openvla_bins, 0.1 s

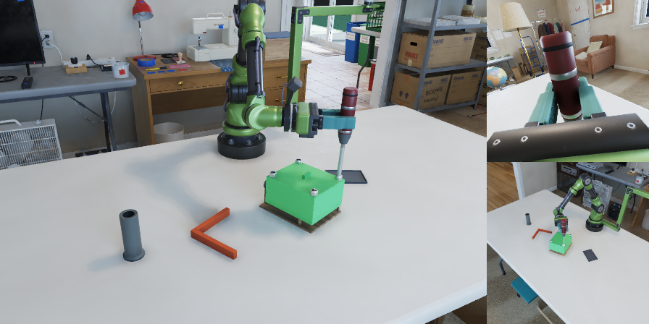R 248 -100 937, 99 5 -11, -13 44 -89, 34. Camera 581, 1 -90 -44

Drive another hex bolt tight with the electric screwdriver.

128 128 128 128 128 128 0
